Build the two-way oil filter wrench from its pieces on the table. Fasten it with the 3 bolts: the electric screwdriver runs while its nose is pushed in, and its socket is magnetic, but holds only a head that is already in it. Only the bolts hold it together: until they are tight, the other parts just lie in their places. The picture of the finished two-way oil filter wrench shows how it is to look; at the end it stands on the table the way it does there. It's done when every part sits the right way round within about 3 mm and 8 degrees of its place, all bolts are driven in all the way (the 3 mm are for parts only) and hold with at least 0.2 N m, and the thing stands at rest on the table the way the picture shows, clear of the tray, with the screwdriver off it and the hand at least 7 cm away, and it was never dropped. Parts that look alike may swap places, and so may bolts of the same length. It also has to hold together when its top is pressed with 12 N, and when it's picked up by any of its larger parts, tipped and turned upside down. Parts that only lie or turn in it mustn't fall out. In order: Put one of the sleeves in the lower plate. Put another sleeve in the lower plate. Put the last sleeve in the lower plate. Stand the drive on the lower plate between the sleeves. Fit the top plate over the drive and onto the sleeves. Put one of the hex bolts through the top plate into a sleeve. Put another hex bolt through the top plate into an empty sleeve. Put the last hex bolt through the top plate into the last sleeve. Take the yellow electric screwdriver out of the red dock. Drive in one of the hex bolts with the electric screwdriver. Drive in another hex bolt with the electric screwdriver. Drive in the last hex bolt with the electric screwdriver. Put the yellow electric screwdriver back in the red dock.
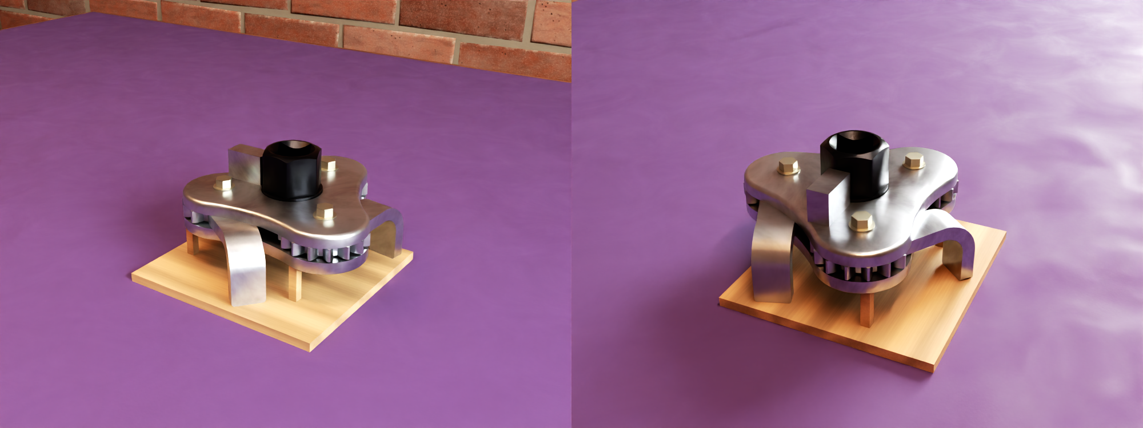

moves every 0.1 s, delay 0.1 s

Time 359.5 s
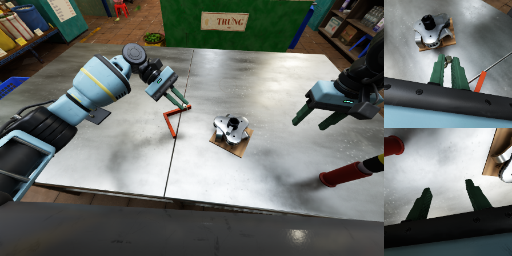C555 R586579309500600500403500523063e637541253 L498585333573554459436534431013e413566294

L526501496484493504500
L527500496484493503500
L533501495485493503500
L539502494486494504500
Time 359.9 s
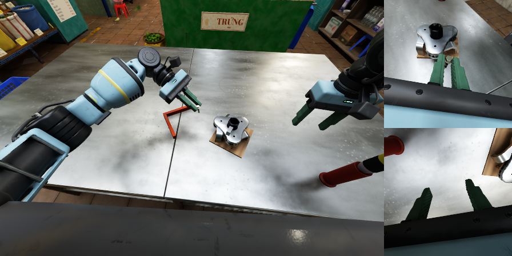C555 R586579309500600500403500523063e637541253 L508585332575549455442515420013e420567295

L543503494489496503500e531498505
L542504495493497502500
L530510496496498501500
L515516498
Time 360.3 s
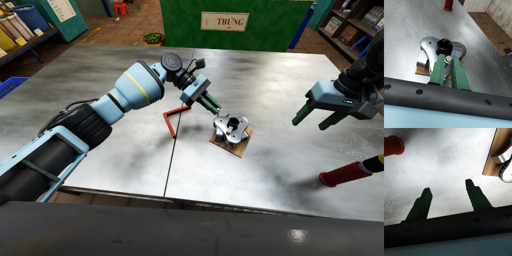C555 R586579309500600500403500523063e637541253 L527588329576545452446501416013e435567297

L504513500
L501505500500499500500
hold
hold
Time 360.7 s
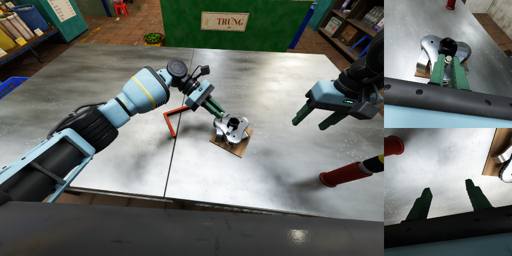C555 R586579309500600500403500523063e637541253 L528591329576544453447500415013e436569296

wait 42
L500501500
L500502501
L500504501
L501505500
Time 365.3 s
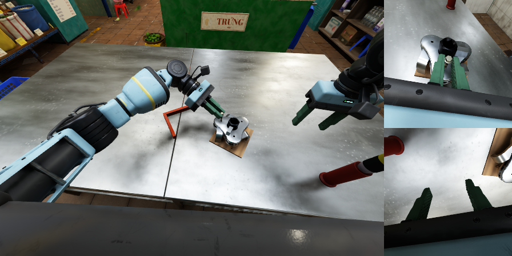C555 R586579309500600500403500523063e637541253 L528592329576544453447500415013e437569296

L500504500
hold
L499501501
L498501501500501501500
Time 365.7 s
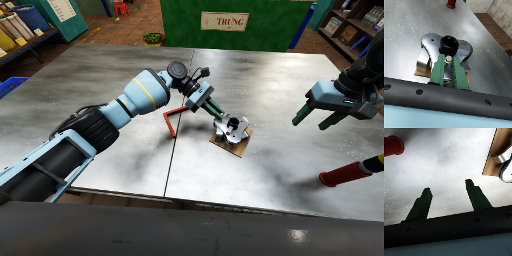C555 R586579309500600500403500523063e637541253 L528593329576544453447500415013e437570296

L499501501502501503500
L500501500504500507500
L501501500505499508500
L501502500504500506500
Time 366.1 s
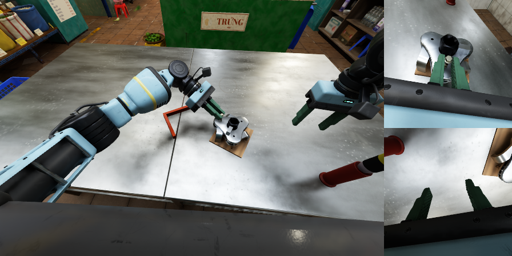C555 R586579309500600500403500523063e637541253 L528593329573550454447500415013e437567297

L500502500502500503500
L500502500
L500503500
L499504501
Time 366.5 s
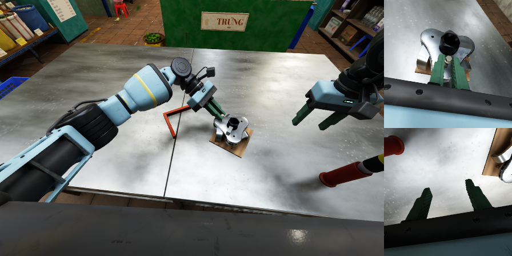C555 R586579309500600500403500523063e637541253 L529594329571554455447500415013e437567297

L499505501
L499505501
L499505500
L499505500
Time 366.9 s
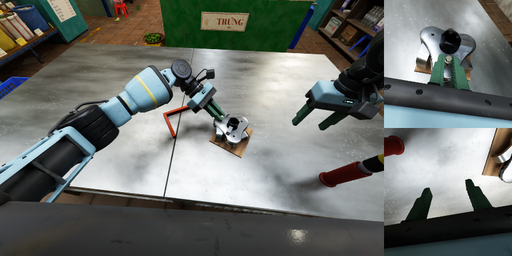C555 R586579309500600500403500523063e637541253 L529596329571554455447500415013e437568297

L499504501
L499503501
hold
hold
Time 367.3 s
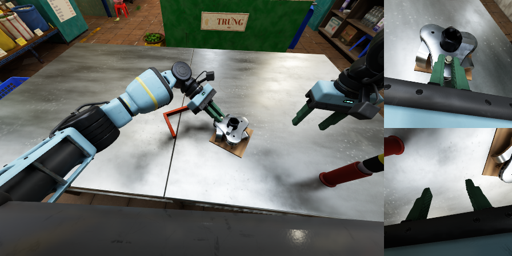C555 R586579309500600500403500523063e637541253 L529598329571554455447500415013e438568297

hold
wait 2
Le521532485
hold
L499502501
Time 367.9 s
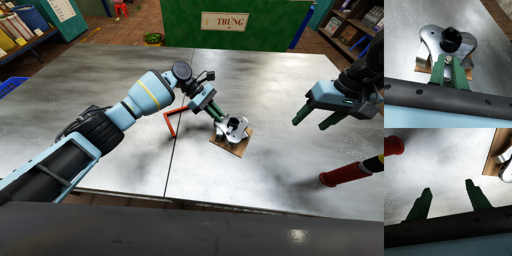C555 R586579309500600500403500523063e637541253 L529597329571554455446500416013e442575293

hold
hold
hold
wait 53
L499500500500500500515
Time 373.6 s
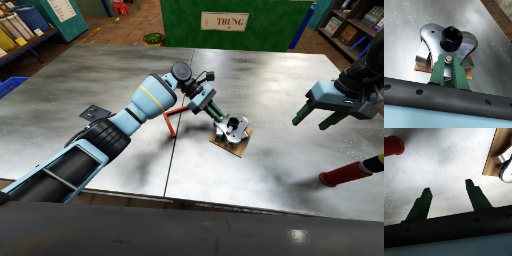C555 R586579309500600500403500523063e637541253 L529598329571554455447500415013e443576293

L499500500500500500506
L500499500
L498491502
L494482503501500500500
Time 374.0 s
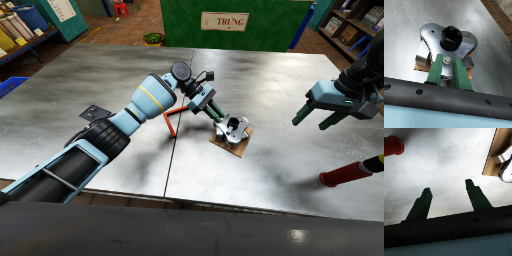C555 R586579309500600500403500523063e637541253 L529597329571554455447500415019e443576293

L486478502504502501500
L479479500507504503505
L471481499511506504500
L465485497514507504509
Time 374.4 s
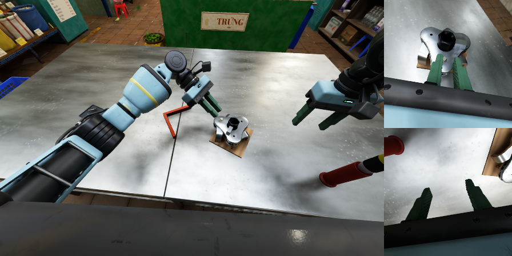C555 R586579309500600500403500523063e637541253 L522588330568560457444505418024e436572295

L462488497514508505500
L462488497514509505504
L463488497514510505500
L462489497514510506503e473486500
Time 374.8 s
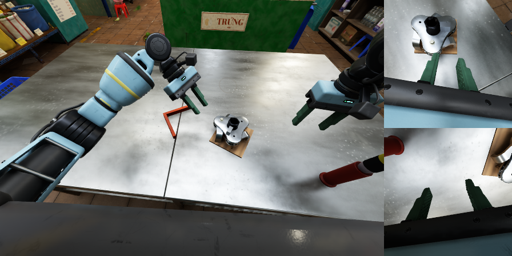C555 R586579309500600500403500523063e637541253 L505582329558573464433518428032e423569295

L461489498513510507500
L461489498512511507504e469478499
L462491497512511507500e467476498
L461492498512511507504e468475496
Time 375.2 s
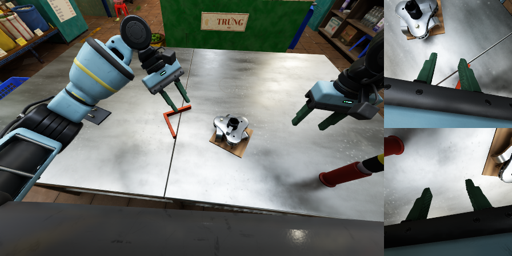C555 R586579309500600500403500523063e637542253 L488578327545585472421523443039e410560294

L461493498511511507500e471477494
L462494498511512507503e471476492
L462495498511512508500e473478491
L462495498510512508500e474477489
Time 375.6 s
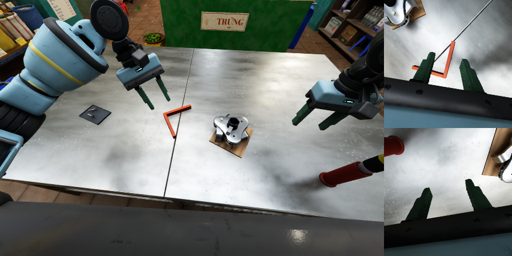C555 R586579309500600500403500523063e637541253 L472575326531593481410523462046e397550291

L462496498509512508500
L461497498509512509503e477484486
L460499498509513509500e476484485
L459498498508513509500e475481482
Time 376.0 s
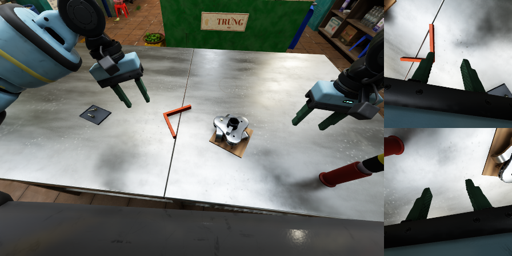C555 R586579309500600500403500523063e637542253 L457574326518598489403516479049e389545286

L456500497507512509500
L454499497507511509500
L455503496505508507500
L459502496503505504500
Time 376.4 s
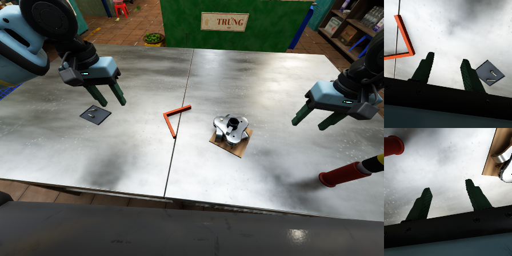C555 R586579309500600500403500523063e637542253 L438573324504600499400504499049e379540278

L466503497e482497480
Re500501500 L475502498
L486500499e494499492
hold
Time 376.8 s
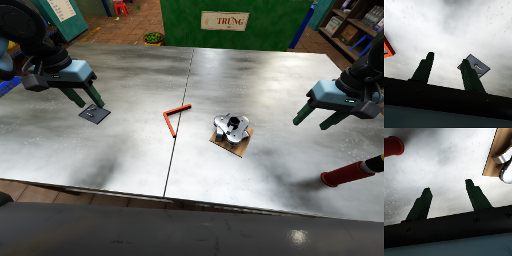C555 R586579309500600500403500523063e637542253 L422574323500600502400500503049e370538268

hold
hold
hold
hold
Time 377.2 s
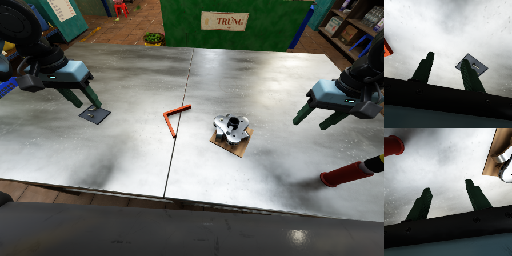C555 R586578309500600500403500523063e637542253 L422573322500600501400500503049e370538268

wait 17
B500502500
B500505500
B500509500
B500513500
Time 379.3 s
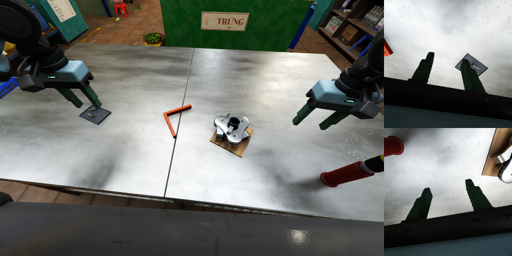C555 R586579309500600500403500523063e636542253 L422573322500600501400500503049e369538268

B501516500
B501519500
B500522500
B500525500
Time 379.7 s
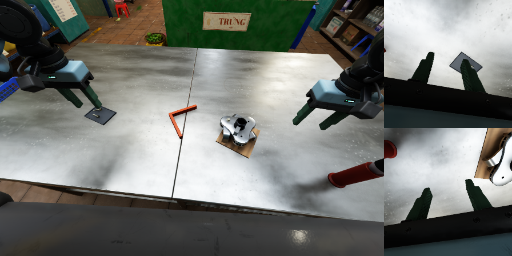C555 R586578309500600500403500523063e637542253 L422573322500600501400500503049e370538268

B501527500
B501530500
B501532500
B501534500
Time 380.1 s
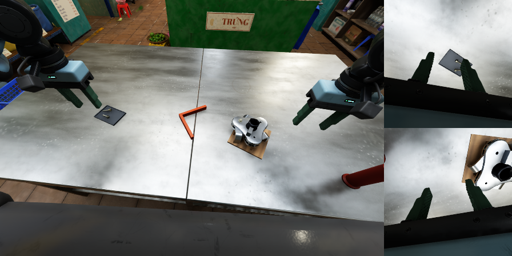C555 R586579309500600500403500523063e635541253 L422573322500600501400500503049e368538268

B500536500
B500537500
B501538500
B501538500
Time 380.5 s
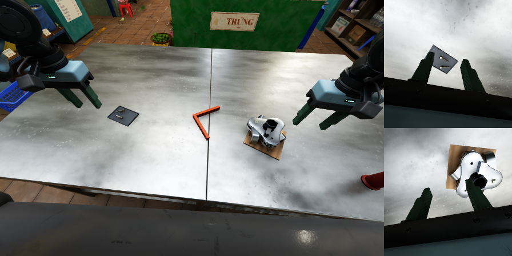C555 R586578309500600500403500523063e635542254 L422573322500600501400500503049e368538268

B501539500
B501539500
B501538499
B501538499
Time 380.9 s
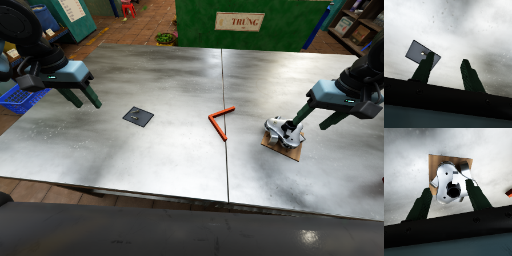C555 R586578309500600500403500523063e637542253 L422573322500600501400500503049e370538268

B501537500
B501536500
B501534500
B500532500
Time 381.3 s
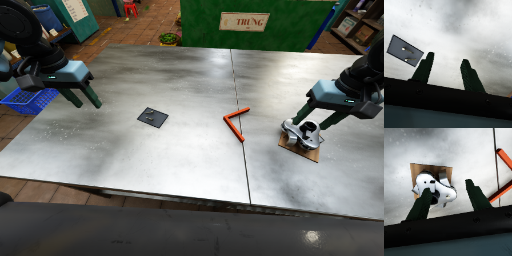C555 R586578309500600500403500523063e635542253 L422573322500600501400500503049e369538268

B500530500
B501528500
B501525500
B500522500
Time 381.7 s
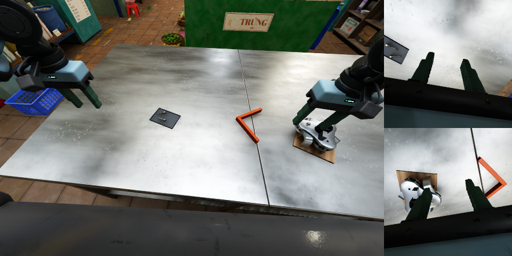C555 R586578309500600500403500523063e637542254 L422573322500600501400500503049e370538268

B500519500
B500516500
B501513500
B501509500
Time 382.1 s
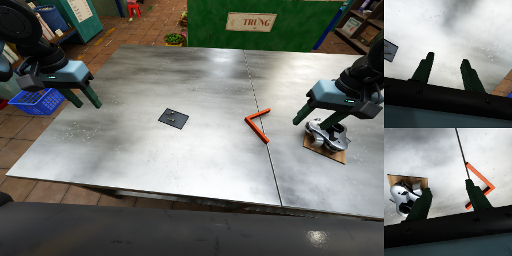C555 R586578309500600500403500523063e636542254 L422573322500600501400500503049e370538268

B500505500
hold
hold
hold
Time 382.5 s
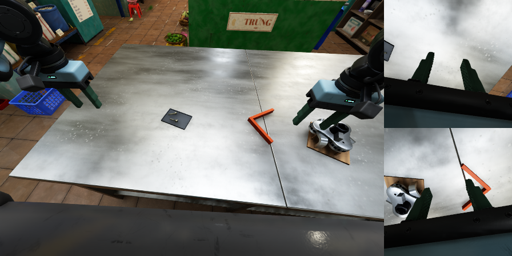C555 R586578309500600500403500523063e637542253 L422573322500600501400500503049e370538268

hold
hold
hold
hold
hold
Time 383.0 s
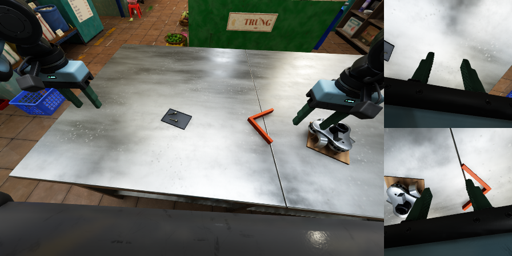C555 R586578309500600500403500523063e637542253 L422573322500600501400500503049e370538268

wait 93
R499500500500500500503
R494500502500503501500
R488500504501507503494
R482500505502511505500
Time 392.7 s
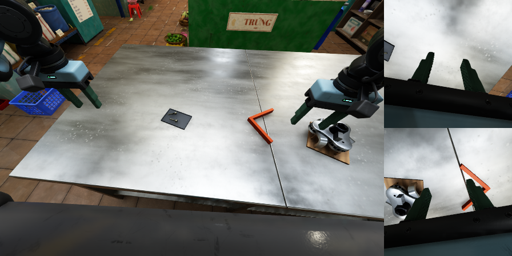C555 R584578309498600500404498528063e636542255 L422573322500600501400500503049e370538268

R477500506502513506494
R474500508502515506500
R472499509502516507500
R471499509501516508500
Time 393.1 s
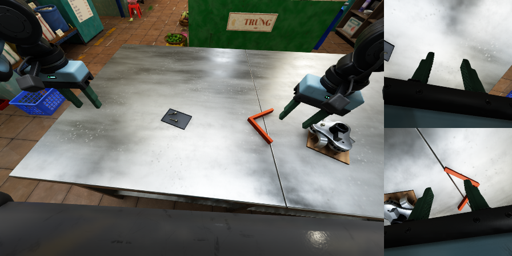C555 R573578313490599505413489548057e633543259 L422573322500600501400500503049e370538268

R471499509501516508497
R471500509501517508500
R471501509500516508500
R471501508500516508500e491502511
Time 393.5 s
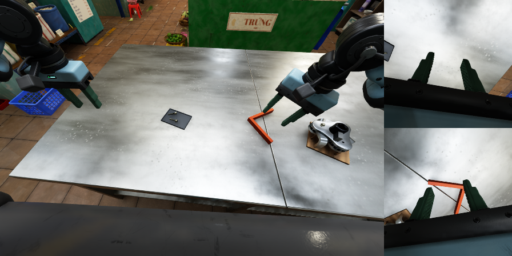C555 R560578317480598509429479567054e629545265 L422573322500600501400500503049e370538268

R471501508500516509496
R472501508499516509500
R472502508499516509500
R472503509499515509500
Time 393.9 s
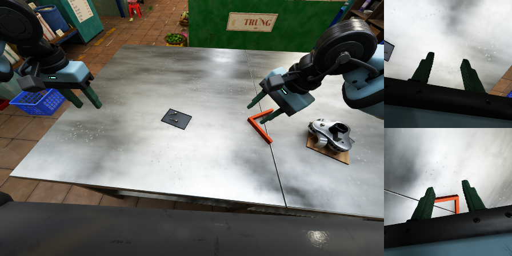C555 R548579320470594514451472583050e625548269 L422574322500600501400500503049e370538268

R471504508498515509496
R471504509497515510500
R472504509497515510500
R472505508497515510500
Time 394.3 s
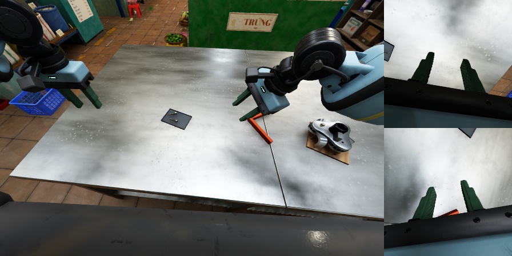C555 R535581324461590518475471592046e620552274 L422574322500600501400500503049e370538268

R472506508497515510496e489508509
R472507508496514510500
R472507508496514510500
R471507508496514511500
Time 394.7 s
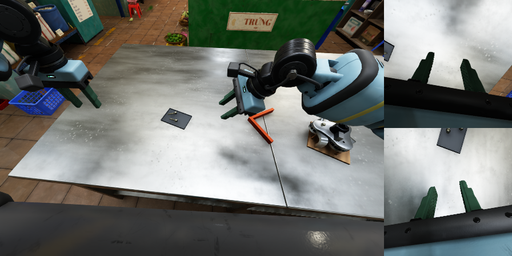C555 R522583327452585523501475597042e614555278 L422573322500600501400500503049e370538268

R472508509495514511500
R472509509495514511500
R471509509495513511503
R469511509494513511500
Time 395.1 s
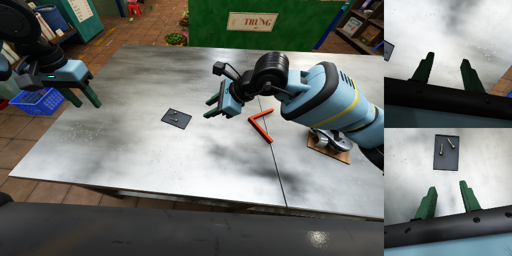C555 R510587331444578527524485596043e607562281 L422573322500600501400500503049e370538268

R467512510494513511500
R463515510495511510495
R460517511495509509500
R460517511497506506500
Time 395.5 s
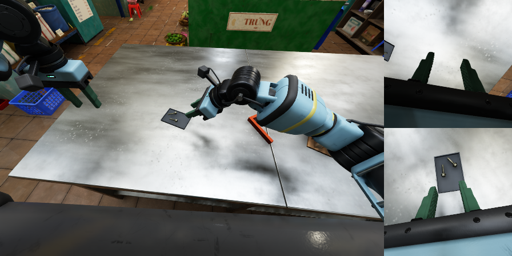C555 R494593335437572530541498591040e595570284 L422573322500600501400500503049e370538268

R464517510499503503500
R475518507e478505504
R487519504
R496512502
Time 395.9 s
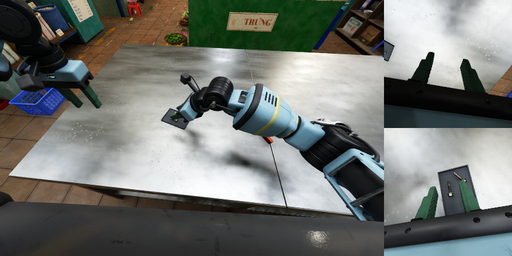C555 R483600339436571531544501590040e586573286 L422573322500600501400500503049e370538268

hold
hold
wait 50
R500501500500500500486
R500504500
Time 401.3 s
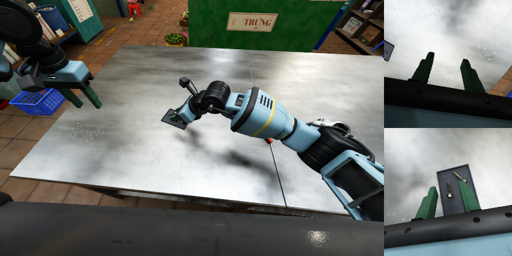C555 R482603339436571531544500590040e585574286 L422574322500600501400500503049e370538268

R500509499500500499479
R500512499
R499513499500499500500
R500512500
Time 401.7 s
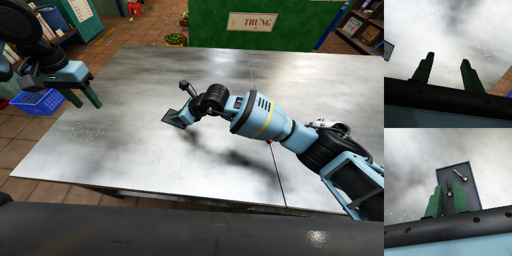C555 R482607338437571531544500590019e584576285 L422574322500600501400500503049e370538268

R500511500500500500497
R500508500
R500503500500500500484
hold
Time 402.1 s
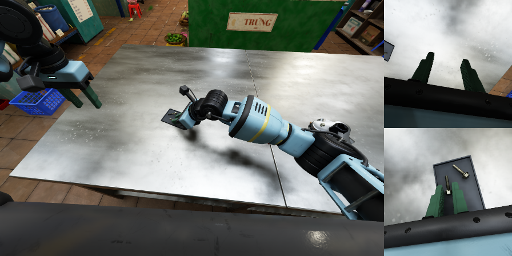C555 R482611338437571530543500590014e584578284 L422574322500600501400500503049e370538268

hold
R500500500
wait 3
Re496511495
hold
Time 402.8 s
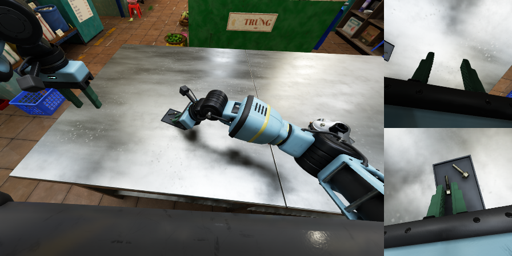C555 R482610339437571530543500590014e584579283 L422574322500600501400500503049e370538268

hold
hold
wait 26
R500496500
R501486500500501500500
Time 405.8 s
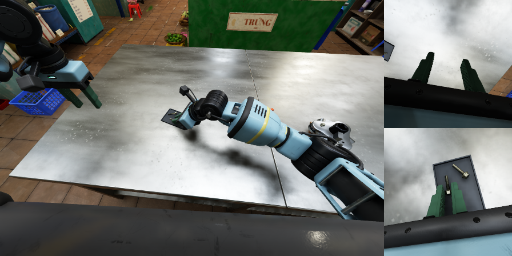C555 R482610338437571530543500590014e583580283 L422573322500600501400500503049e370538268

R506479499498503501500
R514482497494507502500
R521488495490510503500
R524492494488512504500
